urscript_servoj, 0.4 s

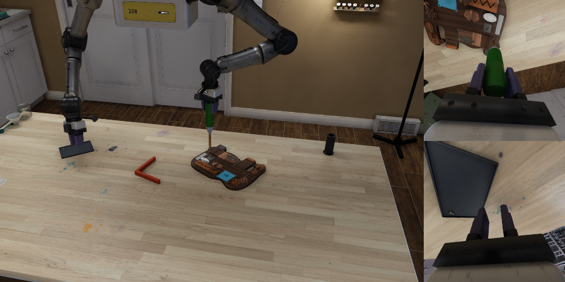R joints -31 36 -17 92 25 -35 41, 188 -366 828, 28 10 -96, 36 91 19, 26. L joints -35 49 -44 137 2 -78 34, 61 228 1002, 1 -1 -100, -46 -89 0, 37. Torso joints 717. Base. Camera 1520 552 1780, -83 -18 -53, -21 98 0
servoj([-0.5367, 0.6261, -0.2900, 1.6086, 0.4413, -0.6160, 0.7132]) # right
rq_move(184) # right
servoj([-0.6133, 0.8606, -0.7674, 2.3848, 0.0420, -1.3685, 0.5961]) # left
rq_move(155) # left
set_torso([0.717])
set_base([0.000, 0.000, 0.0000])

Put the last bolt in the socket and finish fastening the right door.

servoj([-0.5999, 0.6183, -0.1684, 1.4919, 0.2067, -0.3953, 0.6615]) # right
servoj([-0.6146, 0.8623, -0.7663, 2.3889, 0.0410, -1.3714, 0.5979]) # left
rq_move(255) # left
